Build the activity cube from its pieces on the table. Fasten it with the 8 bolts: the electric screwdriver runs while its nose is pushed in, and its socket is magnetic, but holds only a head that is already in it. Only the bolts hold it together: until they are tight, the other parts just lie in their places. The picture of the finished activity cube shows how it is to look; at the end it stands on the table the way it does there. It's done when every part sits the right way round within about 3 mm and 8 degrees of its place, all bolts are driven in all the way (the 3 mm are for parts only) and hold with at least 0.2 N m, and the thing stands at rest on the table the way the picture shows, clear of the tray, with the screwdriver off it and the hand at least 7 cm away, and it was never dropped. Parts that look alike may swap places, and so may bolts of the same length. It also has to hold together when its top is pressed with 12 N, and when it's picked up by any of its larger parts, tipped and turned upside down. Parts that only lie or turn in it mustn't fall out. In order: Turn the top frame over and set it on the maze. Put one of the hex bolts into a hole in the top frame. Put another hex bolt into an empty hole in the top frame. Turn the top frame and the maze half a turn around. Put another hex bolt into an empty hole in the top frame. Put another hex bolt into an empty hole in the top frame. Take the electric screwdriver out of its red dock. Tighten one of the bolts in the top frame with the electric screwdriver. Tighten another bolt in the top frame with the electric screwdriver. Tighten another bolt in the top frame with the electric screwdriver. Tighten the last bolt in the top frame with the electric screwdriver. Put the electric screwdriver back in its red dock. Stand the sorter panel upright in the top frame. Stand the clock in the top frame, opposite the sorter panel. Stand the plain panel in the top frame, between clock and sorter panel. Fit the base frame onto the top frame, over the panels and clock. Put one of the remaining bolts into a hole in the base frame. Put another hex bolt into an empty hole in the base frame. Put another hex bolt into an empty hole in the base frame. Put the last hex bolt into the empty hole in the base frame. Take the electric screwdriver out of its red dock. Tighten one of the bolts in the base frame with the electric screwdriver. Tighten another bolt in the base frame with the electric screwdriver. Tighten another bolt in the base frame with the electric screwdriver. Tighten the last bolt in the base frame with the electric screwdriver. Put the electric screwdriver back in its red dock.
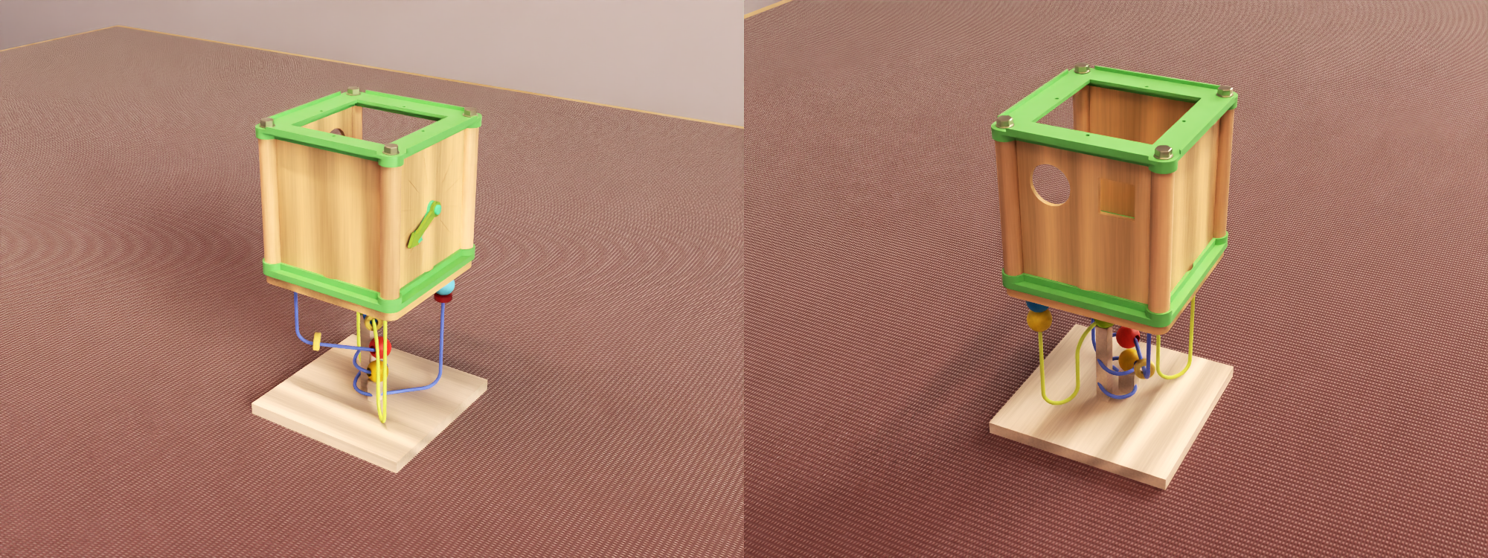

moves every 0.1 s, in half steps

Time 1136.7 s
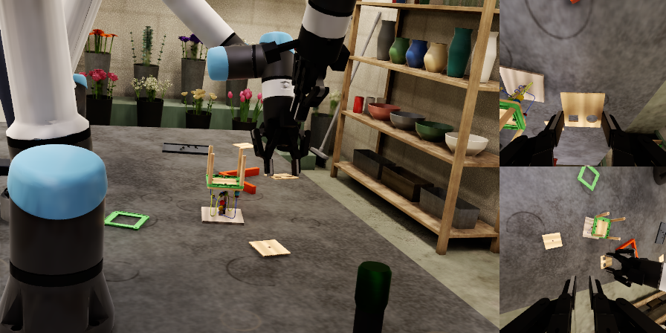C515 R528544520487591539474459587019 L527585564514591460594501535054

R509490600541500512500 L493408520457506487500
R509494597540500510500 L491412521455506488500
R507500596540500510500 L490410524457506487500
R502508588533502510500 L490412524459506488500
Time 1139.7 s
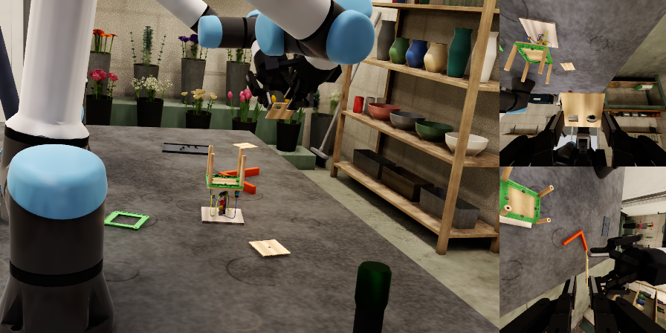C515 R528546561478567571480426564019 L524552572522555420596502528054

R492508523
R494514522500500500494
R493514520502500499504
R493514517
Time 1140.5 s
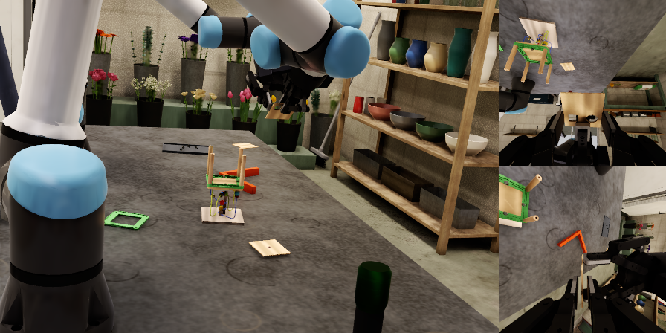C515 R525550567478567571480426564013 L524552572522555420596502528054

R500500500500500500487
hold
hold
hold
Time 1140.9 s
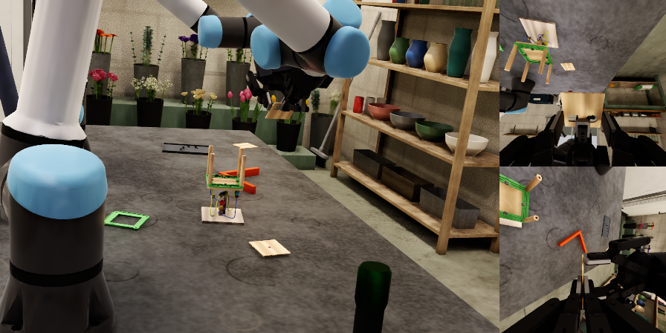C515 R525550567478567571480426564001 L524552572522556420596502528054

hold
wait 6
L500500500499500498514
hold
hold
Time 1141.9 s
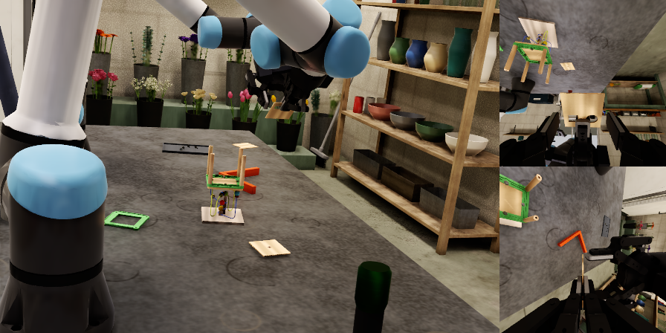C515 R525550567478567571480426564001 L524552572522555419596502527069

hold
hold
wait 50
L497498504
L497492511
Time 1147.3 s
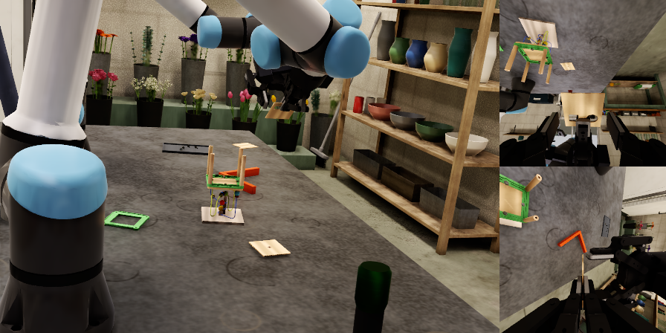C515 R525550567478567571480426564001 L523552573522555419596502528069

R498496496498500501500 L493484524501500502500
R497492490496500500500 L486478537504500503500
R487488484486502496500 L477476551513500502500
R472488481476504493500 L467478561523500506500
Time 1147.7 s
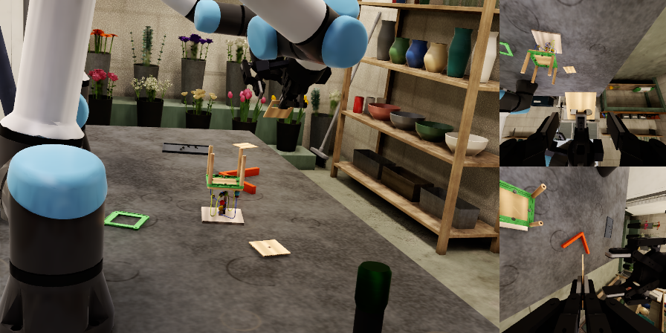C515 R523549565479572567479430569001 L519547582521560423596502528069

R455490479463508490500 L452482571535500511500
R439496476449512486500 L440492578546500514500
R429500477443514483500 L433500582552502517500
R425504479440514482500 L426506581555502518500
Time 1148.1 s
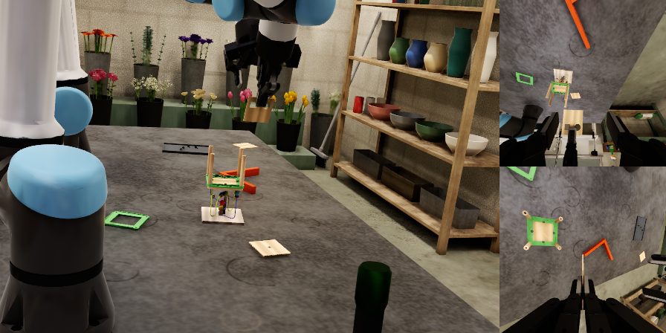C515 R510548560492592538481461590001 L506546599515583446596501528069

R428512480442514481500 L424510582557500517500
R431520482447512481500 L425514584559500516500
R448526487460510485500 L432518576554500516500
R464530492471508488500 L437518568550500516500
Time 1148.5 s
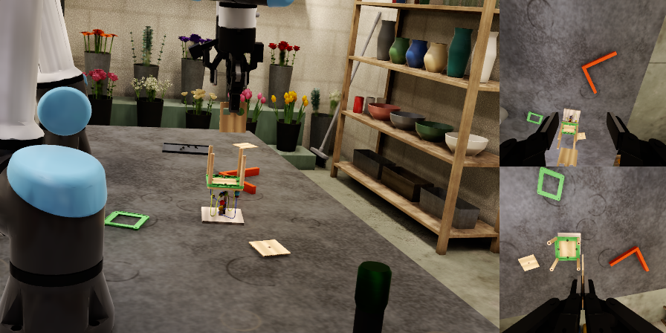C515 R497553557506600505487496599001 L491549616505598482596500529069

R482530496486504494500 L453514552541500512500
R492524498495500498500 L467512536530502509500
R497514499 L482506521517502507500
R500506500 L493504508508500502500
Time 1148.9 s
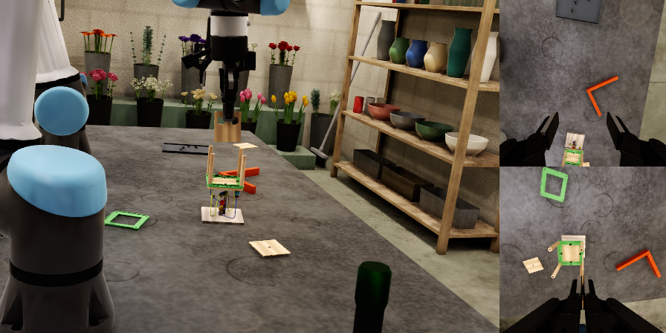C515 R495557557507600501487500599001 L485551623500600499596500528069

hold
L500500500
hold
hold
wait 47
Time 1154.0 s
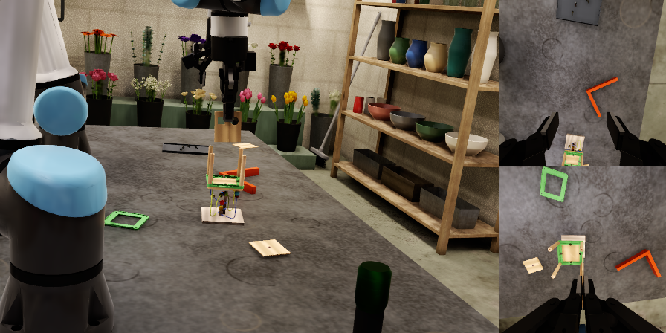C515 R495557557507600501488500599001 L485551623500600501596500528069

R499504498
R500508496500502500500
R500510496
R501510497
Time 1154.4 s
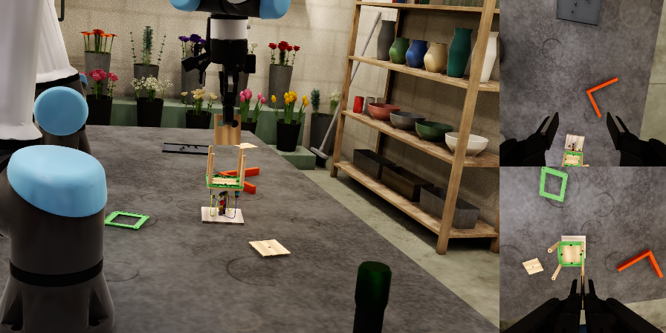C515 R495558556507600501488500599001 L485551623500600501596500529069

R499508498
R496504500
R496502500498500501500
R500502500498500505500
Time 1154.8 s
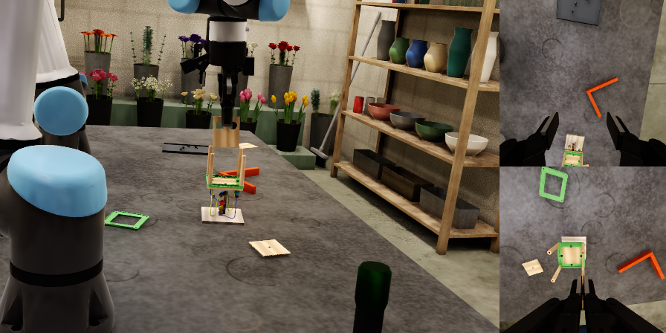C515 R495559556507600500488501599001 L485551623500600501596500529069

R503504501499500510500
R504506500499500510500
R504508500499500507500
R503510501
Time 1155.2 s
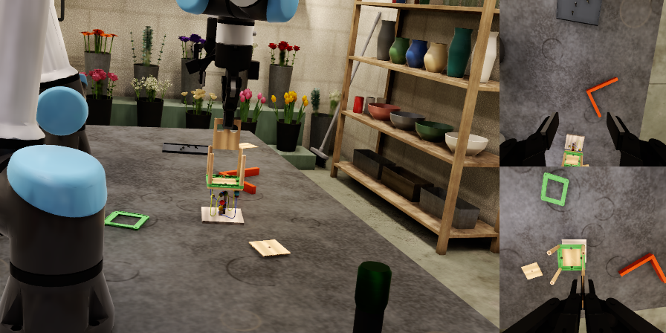C515 R496561556501600499488501599001 L485551623500600501596500528069

R501512502
R500514500
R500514500
R500512500
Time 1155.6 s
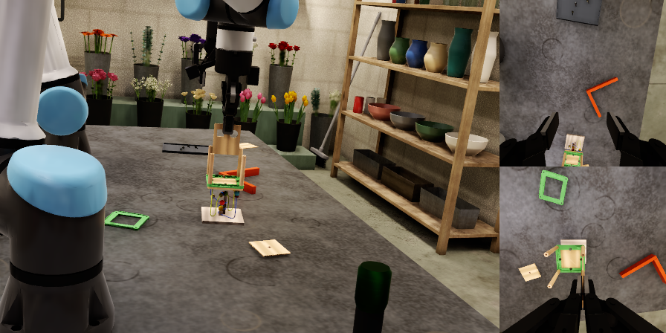C515 R496564556501600499488501599001 L485551623500600501596500529069

R500510500
R500510500
R500510500
R502510499
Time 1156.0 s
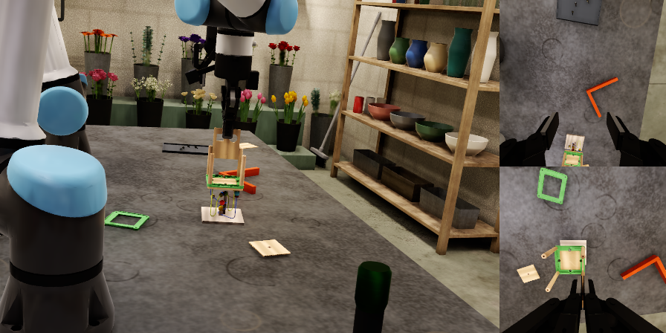C515 R496566556501600499488501599001 L485551623500600501596500529069

R500510500
R500512500
R500510500
R499510498
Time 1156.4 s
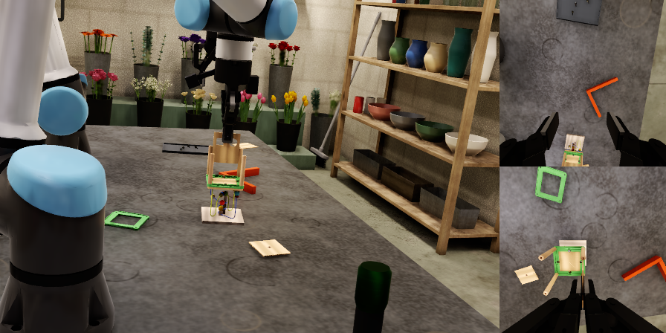C515 R496568556501600500488500599001 L485551623500600501596500529069

R499512498
R500512500
R501510502
R500510500
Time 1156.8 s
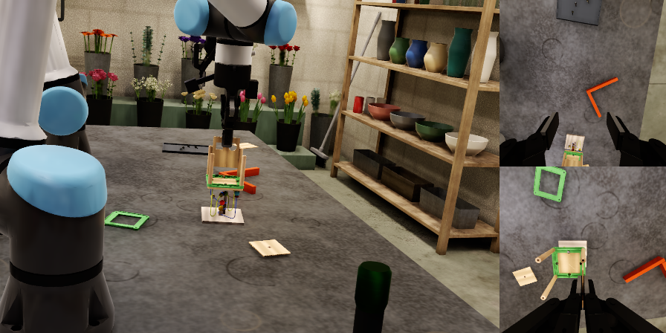C515 R496571556501600500488501599001 L485551623500600501596500529069

R498512501
R500512500
R500512500
R500510500
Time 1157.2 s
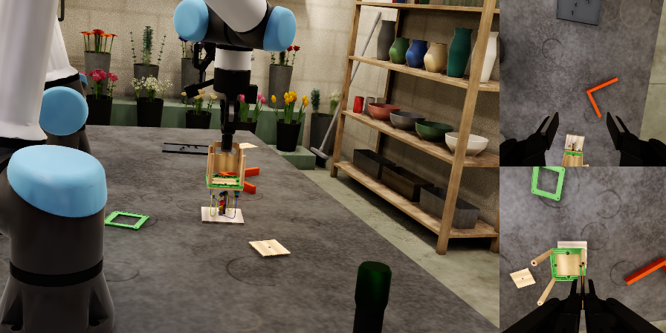C515 R496573556501600500488501599001 L485551623500600501596500529069

R500508500
hold
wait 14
R500502500
R500504500
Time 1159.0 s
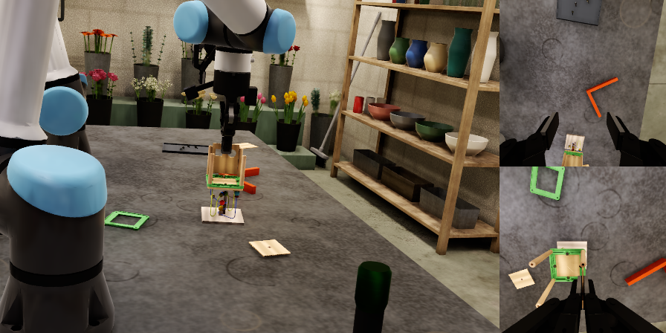C515 R496574556501600500488500599001 L485551623500600501596500529069

R500506500
R500504500
hold
R501500497
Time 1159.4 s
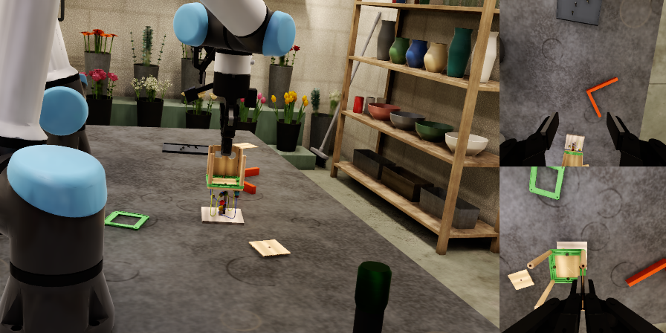C515 R496575556501600500488501599001 L485551623500600501596500529069

hold
R501500497
hold
R501500497
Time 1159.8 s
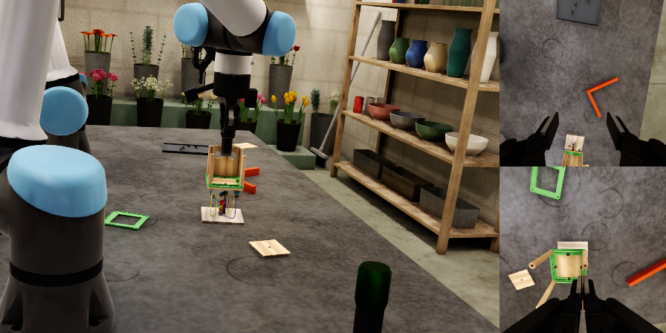C515 R496575555501600500488500599001 L485551623500600501596500529069

hold
R499502498
R499502503
R498504505
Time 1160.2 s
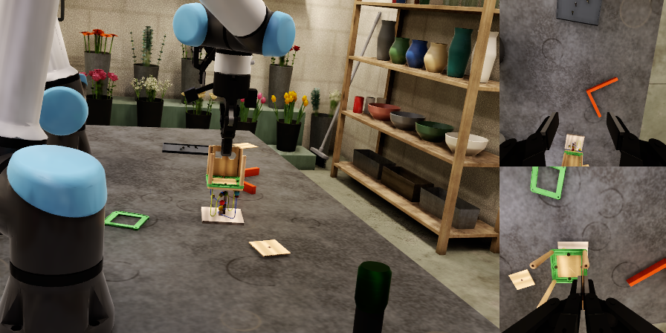C515 R496575555501600500488500599001 L485551623500600501596500529069

hold
R500506500
R500506500
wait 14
R500502500
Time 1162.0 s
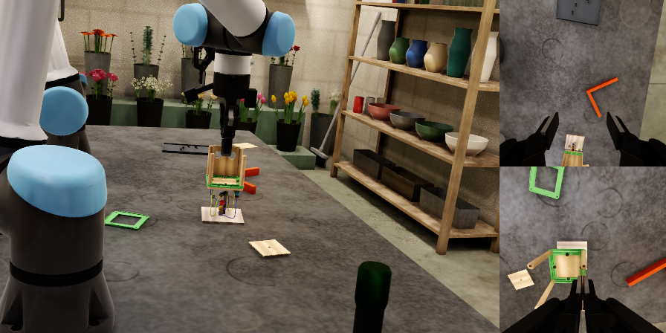C515 R496575556501600500489500599001 L485551623500600501596500529069

R500496500
hold
R501496502
hold
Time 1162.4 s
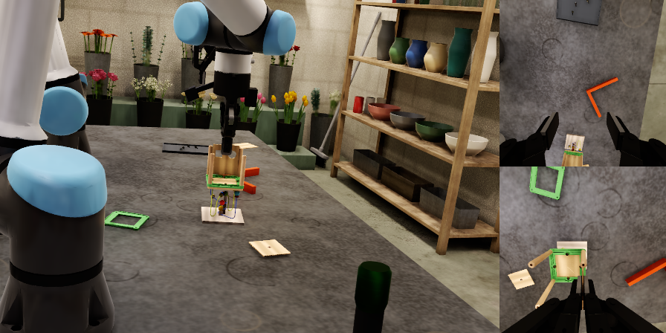C515 R496574556501600500488500599001 L485551623500600501596500529069

R500500500
R500504500
R500504500
hold
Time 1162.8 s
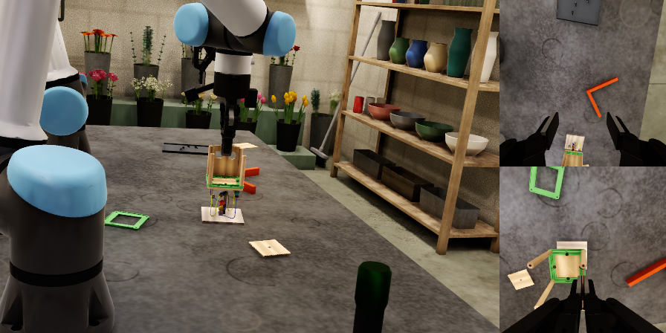C515 R496575556501600500488501599001 L485551623500600501596500528069

R499502498
R501502497
R501500497
R501500497
